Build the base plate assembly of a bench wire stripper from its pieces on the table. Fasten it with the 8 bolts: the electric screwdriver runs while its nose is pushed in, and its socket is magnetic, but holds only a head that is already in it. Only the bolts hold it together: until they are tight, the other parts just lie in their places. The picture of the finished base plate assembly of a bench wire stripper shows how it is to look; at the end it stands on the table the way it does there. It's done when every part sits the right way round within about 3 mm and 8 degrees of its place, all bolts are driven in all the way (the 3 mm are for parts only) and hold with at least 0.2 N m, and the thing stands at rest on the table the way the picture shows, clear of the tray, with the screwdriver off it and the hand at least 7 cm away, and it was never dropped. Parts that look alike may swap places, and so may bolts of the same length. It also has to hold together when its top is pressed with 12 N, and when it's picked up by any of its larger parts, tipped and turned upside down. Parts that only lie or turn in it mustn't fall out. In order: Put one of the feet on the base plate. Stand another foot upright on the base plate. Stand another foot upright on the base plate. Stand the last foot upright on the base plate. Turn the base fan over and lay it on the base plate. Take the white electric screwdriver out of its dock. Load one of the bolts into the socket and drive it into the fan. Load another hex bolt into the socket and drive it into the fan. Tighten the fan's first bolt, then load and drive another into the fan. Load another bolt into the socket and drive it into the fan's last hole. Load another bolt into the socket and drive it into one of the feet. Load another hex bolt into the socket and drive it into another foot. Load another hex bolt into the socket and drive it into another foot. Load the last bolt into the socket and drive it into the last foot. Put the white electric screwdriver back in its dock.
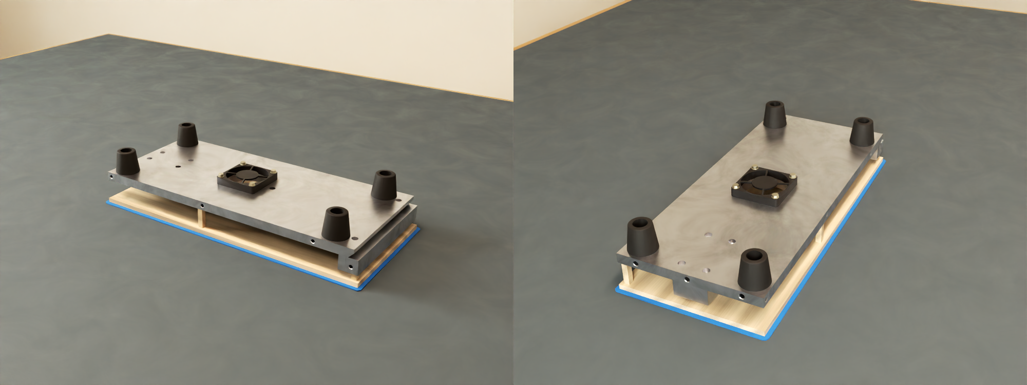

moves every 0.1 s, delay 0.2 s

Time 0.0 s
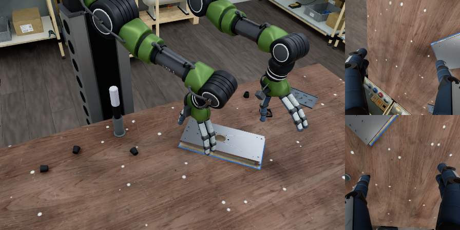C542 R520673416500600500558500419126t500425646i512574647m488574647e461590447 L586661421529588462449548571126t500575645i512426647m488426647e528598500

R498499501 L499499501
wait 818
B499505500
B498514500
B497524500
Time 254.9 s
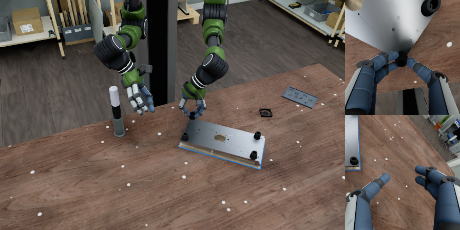C542 R480674445539562432454449427048t500467646i512532646m488532646e460653551 L522709480500600500401500489013t500515645i512485646m488485646e545645568

R493514480527530498500
R493514480527529498500
R493513479527529498500
R493514479526529498500
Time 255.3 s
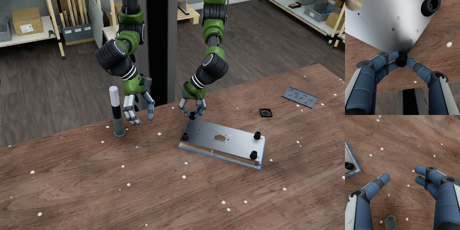C542 R477680438519581444429472435048t500467646i512532646m488532646e458653539 L522709480500600500401500489013t500515645i512485646m488485646e545645568

R493514478526529499500
R493515478527529499500
R494515477527529499500
R495515478525527500500
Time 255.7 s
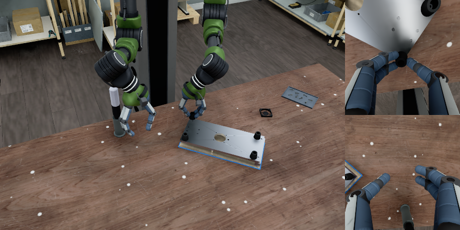C542 R474686431506594468410491457048t500467646i512532646m488532646e458651523 L522709480500600500401500489013t500515645i512485646m488485646e545645568

R496512481521523500500
R497508487516517500500
hold
R499500498
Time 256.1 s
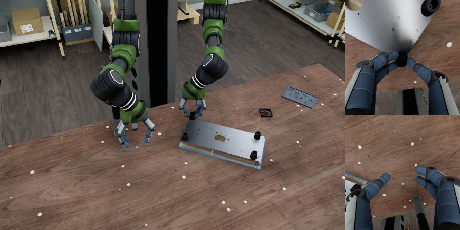C542 R472691424500600495401499484048t500467646i512532646m488532646e457647508 L522709480500600500401500489013t500515645i512485646m488485646e545645569

R500499501
hold
hold
hold
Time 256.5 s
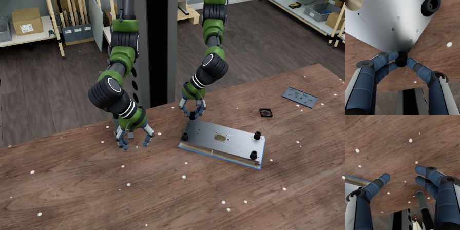C542 R472692422500600501401500489048t500467646i512532646m488532646e457646506 L522709480500600500401500489013t500515645i512485646m488485646e545645569

hold
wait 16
Li500509496
hold
hold
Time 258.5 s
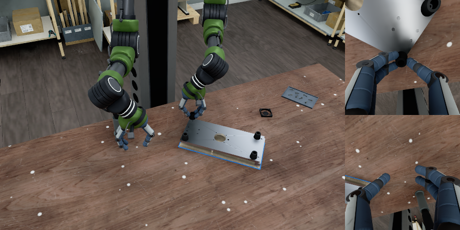C542 R472692422500600500401500489048t500467646i512532646m488532646e457646506 L522709480500600500401500489013t500515645i512485646m488485646e545645569

Li500508497
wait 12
L501504501m500508497
L502510502501500500500
L503513503
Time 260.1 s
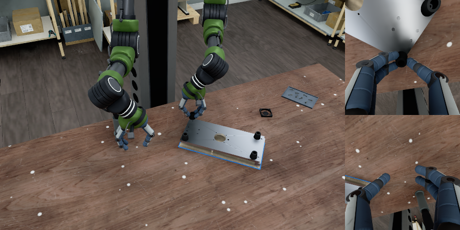C542 R472692422500600500401500489048t500467646i512532646m488532646e457646506 L522709480500600500401500489013t500515645i512485646m488485646e545645569

L502512503
L501508502
L500505501
L500502501
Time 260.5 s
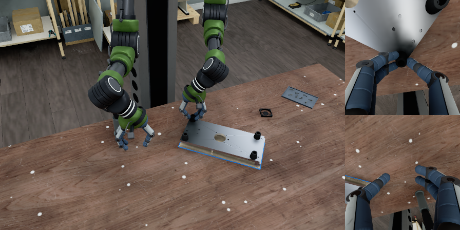C542 R472692422500600500401500489048t500467646i512532646m488532646e457646506 L523713481500600501401500489013t500515645i512485646m488485646e546645568

hold
hold
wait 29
Li500507498
hold
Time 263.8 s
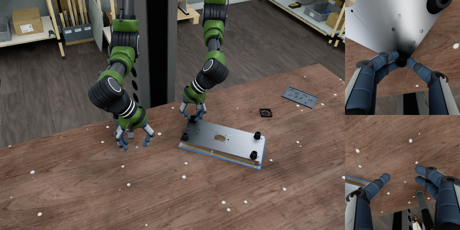C542 R472692422500600500401500489048t500467646i512532646m488532646e457646506 L523714481500600501401500489013t500515645i512485646m488485646e546644568

hold
Li500508497
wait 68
Lt500494498i500505498m500505498
Lt500499500i500501500m500501500
Lt500501500i500499500m500499500
Lt500502500i500498500m500498500
Lt500503500i500497500m500497500
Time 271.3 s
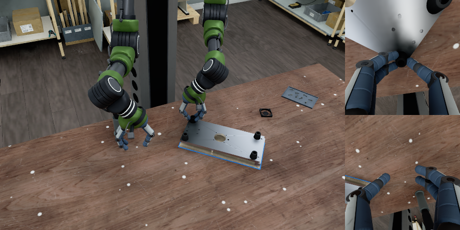C542 R472692422500600500401500489048t500467646i512532646m488532646e457646506 L523714481500600501401500489016t500517645i512483647m488484647e546644568

Lt500506500i500495500m500495500
Lt500513500i500487500m500487500
Li500489500m500489500
Lt500508500
hold
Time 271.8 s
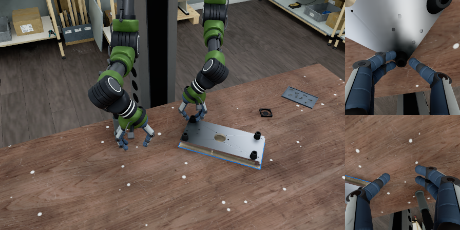C542 R472692422500600500401500489048t500467646i512532646m488532646e457646506 L523714481500600501401500489034t500526645i512475647m488475647e546644568

hold
hold
L500496501
L500487501
L502477502
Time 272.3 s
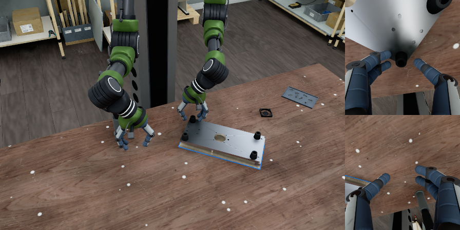C542 R472692422500600500401500489048t500467646i512532646m488532646e457646506 L523714480500600501401500489044t500531645i512470647m488470647e546644568

L508470503500496500500
L519471507500491500500
L536477512500482500500
L552484517500475500500
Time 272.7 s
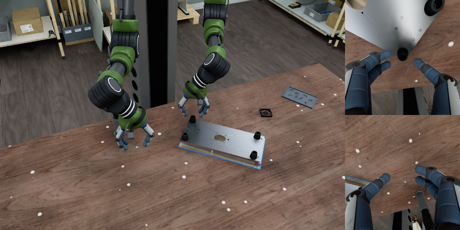C542 R472692422500600500401500489048t500467646i512532646m488532646e457646506 L525705481500600501401500485044t500531645i512470647m488470647e546646570

L562489519500470500500
L566493519500468500500
L566496519500467499500
L566499519500467499500
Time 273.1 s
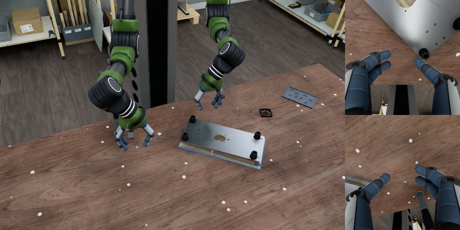C542 R472692422500600500401500489048t500467646i512532646m488532646e457646506 L544701487499600501410500456044t500531645i512470647m488470647e551649581

L565501520500467499500
L565503521500467499500
L565505520500467499500
L565508519500467499500
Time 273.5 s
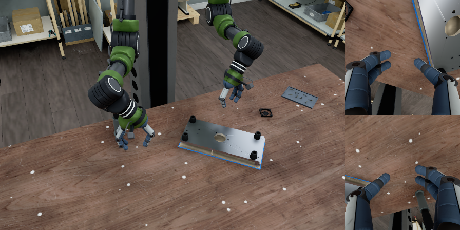C542 R472692422500600500401500489048t500467646i512532646m488532646e457646506 L566701493499600501434500425044t500531645i512470647m488470647e553651589

L565512519500467499500
L565514519500467499500
L564516520500468499500
L560516519500470499500
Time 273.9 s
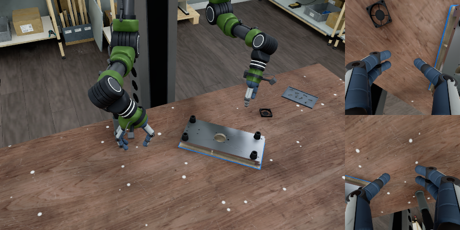C542 R472692422500600500401500489048t500467646i512532646m488532646e457646506 L588705500499600500467500406044t500531645i512470647m488470647e555652594

L549515516500475499500
L536512511500482499500
L520507507500490499500
L509503503500495499500
